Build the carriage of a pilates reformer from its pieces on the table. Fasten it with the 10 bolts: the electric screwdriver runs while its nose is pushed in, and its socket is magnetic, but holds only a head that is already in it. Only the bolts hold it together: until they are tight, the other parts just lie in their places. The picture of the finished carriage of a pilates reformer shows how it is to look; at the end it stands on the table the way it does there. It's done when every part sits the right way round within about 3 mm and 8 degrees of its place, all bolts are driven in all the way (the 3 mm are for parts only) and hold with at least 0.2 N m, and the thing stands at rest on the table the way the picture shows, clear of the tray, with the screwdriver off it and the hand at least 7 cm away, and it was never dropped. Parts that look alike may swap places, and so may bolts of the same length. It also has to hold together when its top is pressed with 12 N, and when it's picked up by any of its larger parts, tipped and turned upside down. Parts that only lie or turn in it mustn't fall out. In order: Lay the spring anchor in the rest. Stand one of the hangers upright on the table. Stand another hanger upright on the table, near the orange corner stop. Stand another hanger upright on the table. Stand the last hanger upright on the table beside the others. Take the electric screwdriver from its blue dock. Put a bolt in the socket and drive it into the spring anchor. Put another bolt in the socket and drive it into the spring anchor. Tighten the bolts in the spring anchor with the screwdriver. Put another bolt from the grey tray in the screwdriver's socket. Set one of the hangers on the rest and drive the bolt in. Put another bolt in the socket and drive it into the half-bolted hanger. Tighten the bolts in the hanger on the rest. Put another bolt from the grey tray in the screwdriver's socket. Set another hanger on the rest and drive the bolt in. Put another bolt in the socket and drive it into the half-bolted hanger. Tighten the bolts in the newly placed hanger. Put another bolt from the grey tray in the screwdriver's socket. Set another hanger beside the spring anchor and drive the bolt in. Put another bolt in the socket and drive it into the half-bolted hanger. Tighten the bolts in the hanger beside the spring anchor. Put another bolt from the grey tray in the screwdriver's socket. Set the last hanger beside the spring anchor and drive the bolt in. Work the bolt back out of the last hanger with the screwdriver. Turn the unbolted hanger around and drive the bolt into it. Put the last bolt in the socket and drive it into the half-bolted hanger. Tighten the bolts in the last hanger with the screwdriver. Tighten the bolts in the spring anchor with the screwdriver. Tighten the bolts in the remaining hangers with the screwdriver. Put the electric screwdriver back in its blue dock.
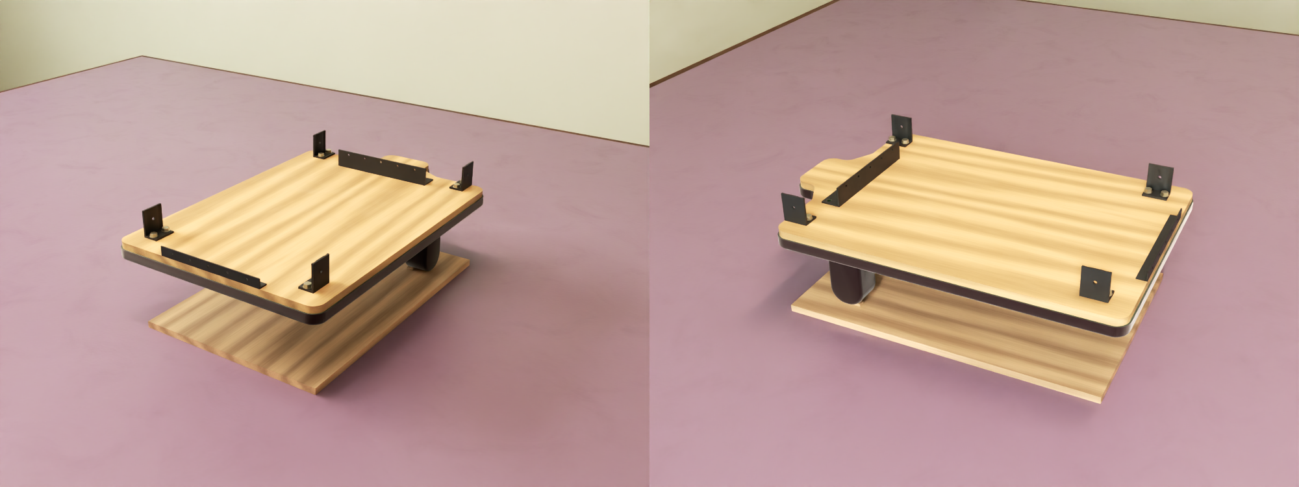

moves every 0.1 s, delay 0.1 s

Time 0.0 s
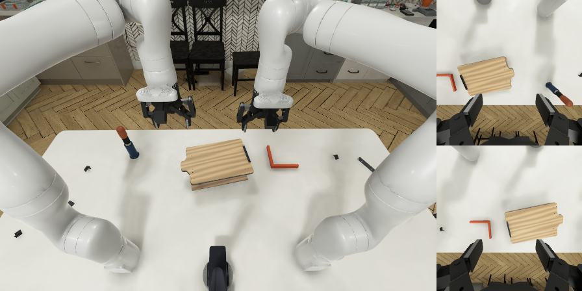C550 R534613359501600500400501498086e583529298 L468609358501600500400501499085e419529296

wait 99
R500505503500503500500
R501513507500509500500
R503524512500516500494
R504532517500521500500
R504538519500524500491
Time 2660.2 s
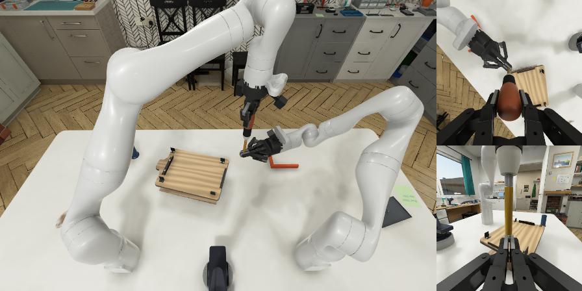C550 R528661372405501468468499595002e639598368 L528616372498600500451499413034e462552335

L499500499500489500500
L499501499500481500500
L500500499500477500500
L501500500500477500500
L501500501500477500500
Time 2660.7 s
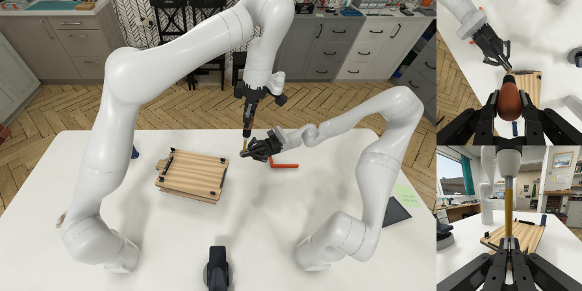C550 R528661372405501468468499595002e639598368 L528616372498600500474499404034e462551334

L500500501500477500500
L499500501500477500500
L499500500500477500500
L500500499500477500500
L500500499500477501500
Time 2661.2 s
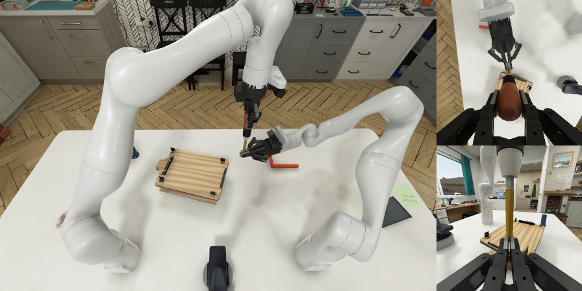C550 R528662372405501468468499595002e639598368 L527616373498600498517499401034e463551333

L500500499500477501500
L501500500500477500500
L500500500500477500500
L501500500500477500500
L500500500500477500500
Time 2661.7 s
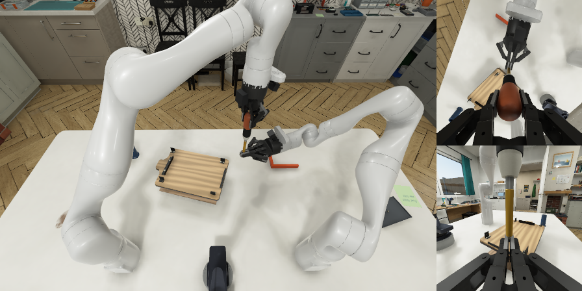C550 R528661372405501468468499595001e639598368 L527616372498600497557499418034e464551332

L500500500500477499500
L500500500500477499500
L501499500500481500500
L500499500500494500500
L500499499501505500500
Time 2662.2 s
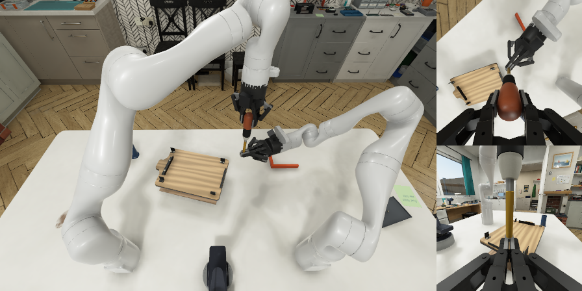C550 R528661372405500468468499595001e639598368 L527617372499600497585499447034e464550330

L500499500
L500499500500502500500
hold
hold
hold
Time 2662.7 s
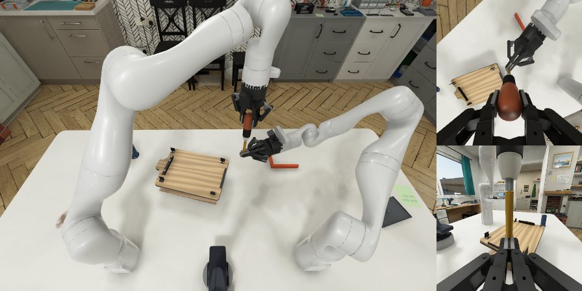C550 R528661372405500468468499595001e639598368 L527617372499600497583499444034e464550330

hold
hold
hold
hold
hold
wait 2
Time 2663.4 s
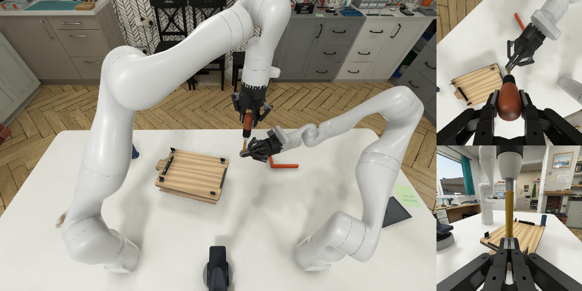C550 R528661372405500468468499595001e639598368 L527617372499600497582499443034e464550330

hold
hold
hold
hold
hold
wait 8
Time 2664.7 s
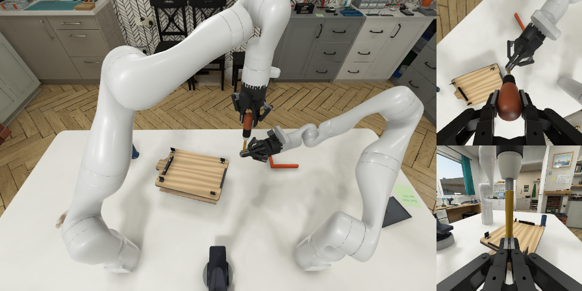C550 R528661372405500468468499595001e639598368 L527617372499600497582499443034e464550330

hold
hold
hold
hold
hold
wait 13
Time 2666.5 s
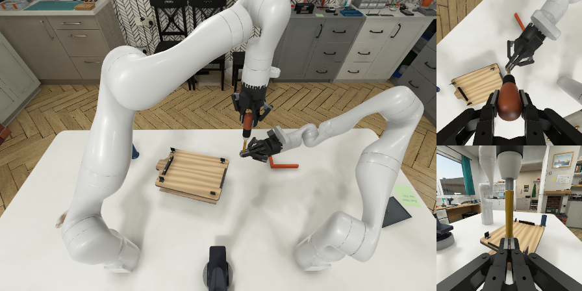C550 R528661372405501468468499595001e639598368 L527617372499600497582499443034e464550330

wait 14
R500500500500500500514
R500500500500500500507
hold
hold
hold
hold
hold
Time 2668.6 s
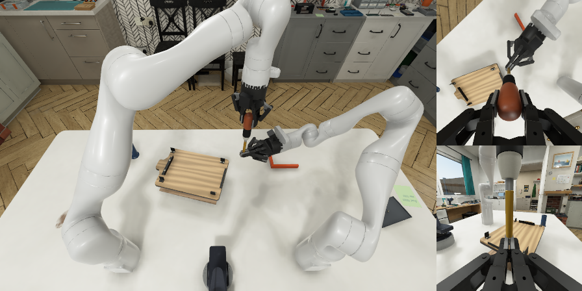C550 R528661372405500468468499595001e639598368 L527617372499600497582499443034e464550330

hold
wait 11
L500495500
L500491500
L500487500
L500485500
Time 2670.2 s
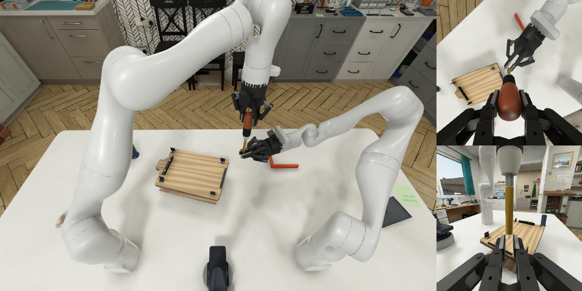C550 R528661372405500468468499595013e639598368 L527615372499600497582499443034e464550330

L500481500
L500478499
L500479499
L500484500
L500491501
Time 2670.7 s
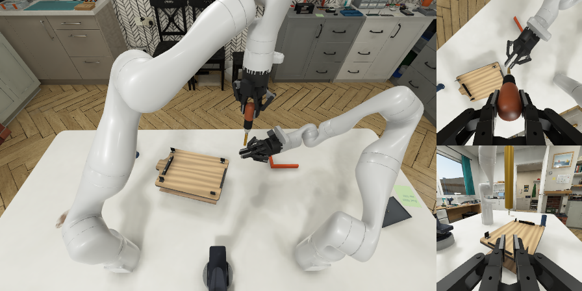C550 R528661372405501468468499595013e639598368 L527605372499600498582499443034e467552331

hold
hold
hold
hold
hold
hold
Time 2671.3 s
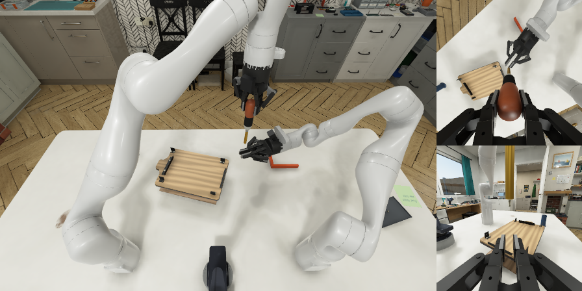C550 R528661372405500468468499595013e639598368 L527603372499600497582499443034e469553332

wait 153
R501500500
R507500502 L493500499
R514500505500500498500 L483501498
R502499504501503490500 L476500498
R481498498501505480500 L475500497
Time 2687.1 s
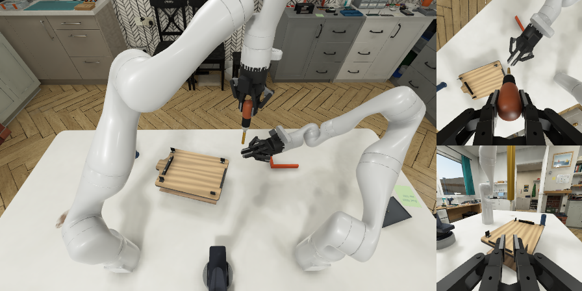C550 R531662373405501468468499595013e640597367 L523604372499600497582499443034e465550330

R468497493501506474500e454423479 L474501497
R468498493502508472500 L472501497
R468498492502508473500 L463501497
R468498492501507475500 L453502496
R470499493501506477500 L447503495
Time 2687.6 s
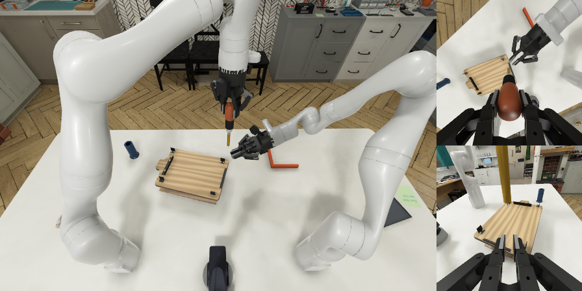C550 R517660371412542479481509598013e619562356 L508605370499600497582499443034e449540323

R473500494501506479500e441458465 L447503493
R477500494502505483500 L445504493
R480499496502504486500 L443505494
R482499497501504487500 L444506494
R482497497501504488500e462485475 L447505494
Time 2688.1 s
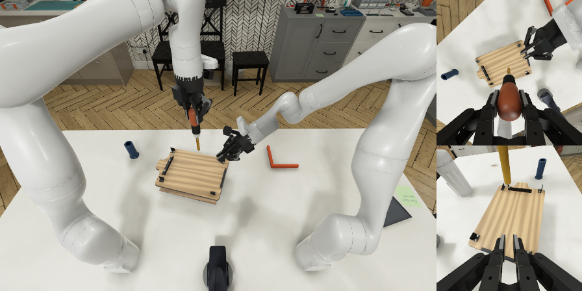C550 R503660367430570487494512599013e592543340 L479608367500600498582499443034e429531308

R483497496501503489500 L448504494
R484498496501503490500 L447504494
R484499496501503490500 L446504492
R484498497501502491504 L445503492
R484498497501502491500 L445503492
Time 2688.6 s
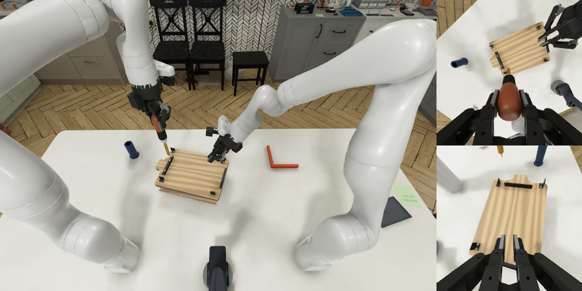C550 R494659365444582491502512599013e575538330 L450611363500600497582499443034e420529293

R485499496501503491500 L445504493
R482499495501503491497 L445504494
R481499496501502491500 L445504494
R479499495500502490500 L445504494
R478500496500503490507 L445505493
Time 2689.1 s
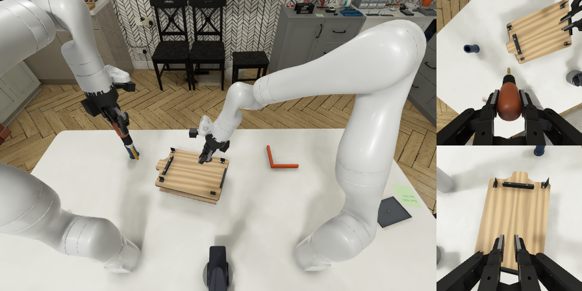C550 R486658364456590494508510599017e563538324 L424613360500600498582499443034e417528283

R476499495501503490500 L445504495
R474498495501502490500 L446505496
R468496493501503489500 L448505496
R463496492501503488500 L451503495
R461496490501503488500 L461502497
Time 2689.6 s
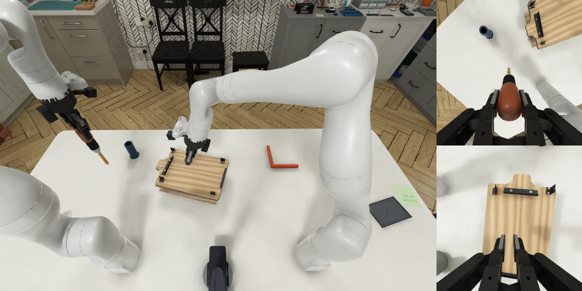C550 R472657361475597497515507599014e546542321 L392616357500600498582499443034e417528284

R463498493501503489500 L473501498
R465498493500502491500 L486500500
R467499492500502492500e458528496
R468500492500502492500
R469502491500502493500
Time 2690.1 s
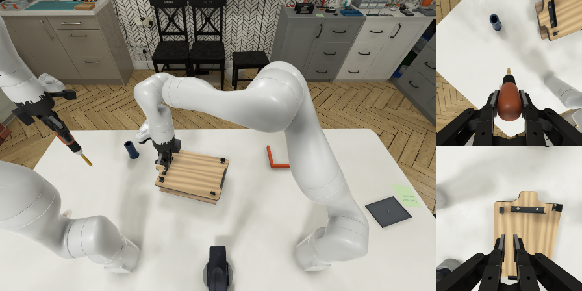C550 R452655357493600499521503598014e523554319 L379617356500600498583499444034e417528289

R479509495500501495500 L500499500
R490515498
R497514500500500499500
hold
hold
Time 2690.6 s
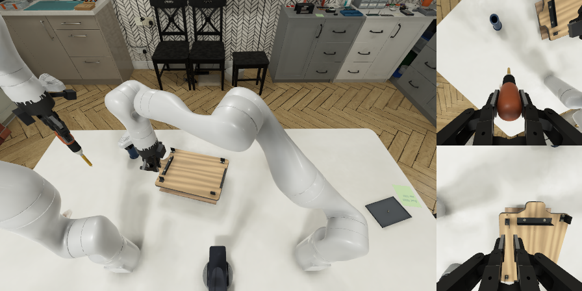C550 R443659355501600499523501597014e511565319 L379617356499600498583499443034e417528288

hold
hold
hold
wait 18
R500501500
R500507500
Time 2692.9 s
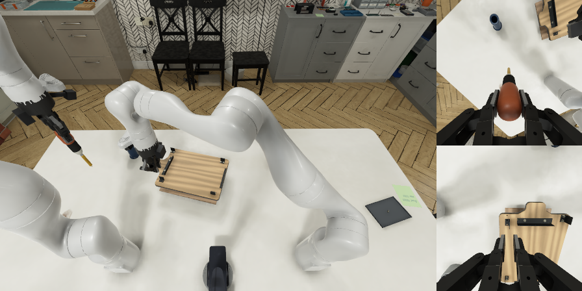C550 R443659355501600499523501597014e511565319 L379617356499600498583499444034e417528289

R501516500
R501527499500501500500
R501532500
R501528500500501500500
R500519500
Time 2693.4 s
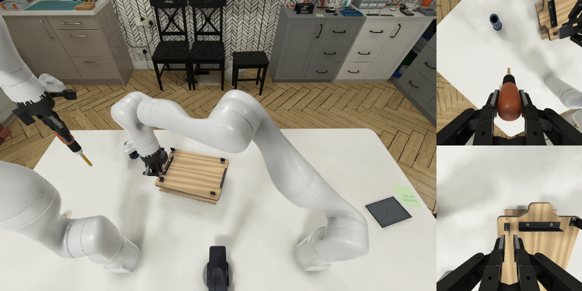C550 R443668355501600499524501597014e509567320 L379617356499600498583499444034e417528289

R499510500
R500508500
R500506500
R500504501
R500503500
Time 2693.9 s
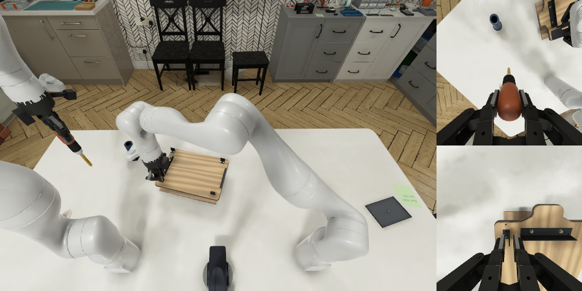C550 R443676355501600499524501597014e508569320 L379617356499600498583499444034e417528289

hold
hold
R499499500500500500486
hold
hold
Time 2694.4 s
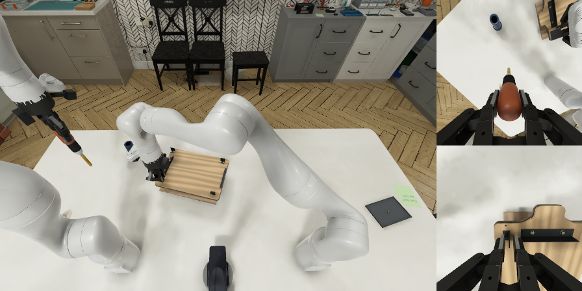C550 R443677355501600499524501597014e508569320 L379617356499600498583499444034e417528289

hold
hold
hold
hold
hold
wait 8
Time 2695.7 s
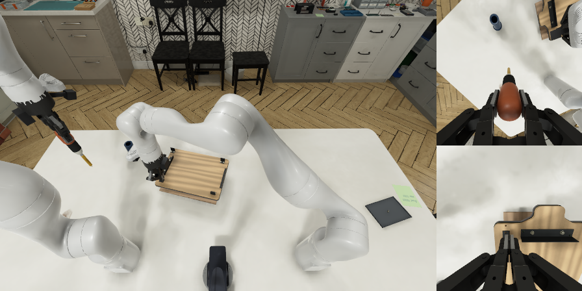C550 R443677355501600499524501597001e507570320 L379617356499600498583499444034e417528289

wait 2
R500497500
R500489500
R500479500500502501500
R499472500500507501500
R499477500500513500500
R499487499500521499500
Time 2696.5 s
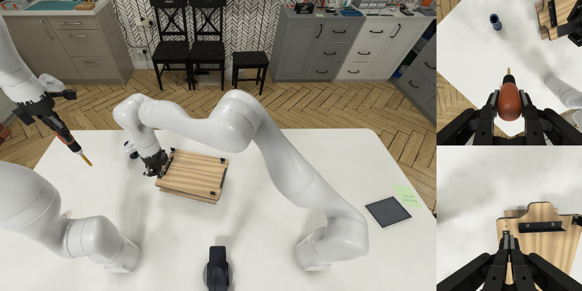C550 R443668355500600499531501595001e510566319 L379617356499600498583499444034e417528289

R499496499500526499500
R499500499500527500500
R498501499500527500500
R498500499500527500500
R499500500500527500500
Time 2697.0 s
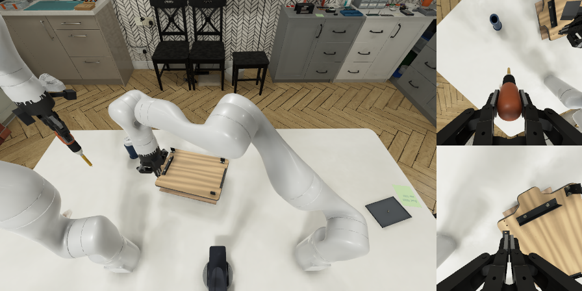C550 R442666354500600499568501573001e508567316 L379617356499600497583499444034e417528289

R499500499500527500500
R498500499500527500500
R499501499500527500500
R499501499500527500500
R498500499500527500500
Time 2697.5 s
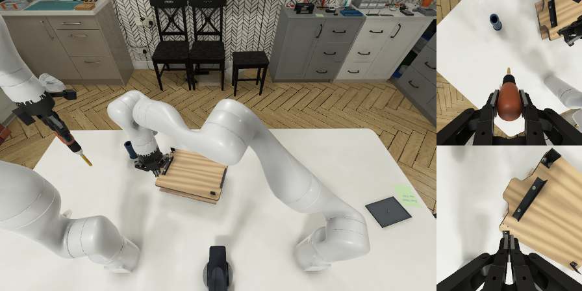C550 R442666354499600499597501526001e506568313 L379617356499600497583499444034e417528289

R498500500500527500500e494504492
R499500500500527500500
R499500499500527500500
R499500499500527500500
R499500500499527500500
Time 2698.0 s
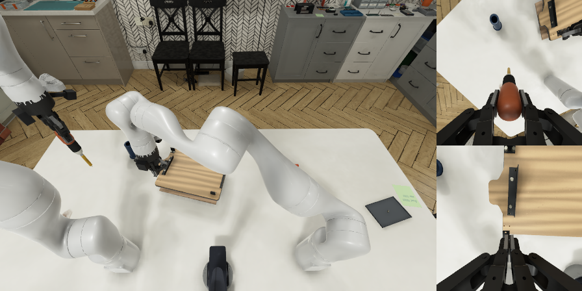C550 R441666353499600500597501475001e504569309 L379617356499600497583499444034e417528289

R499500499499526500500
R499500499500526500500
R498501499500527500500
R498501500500527500500
R498500499500527500500
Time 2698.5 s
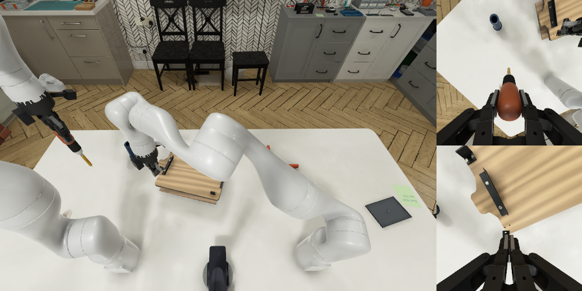C550 R440666353498600500573501432001e502570307 L379617356499600497583499444034e417528289

R499500499500527500500
R499501499500526500500
R499500500500526500500
R498500499500526500500
R499500499500527500500e494506493
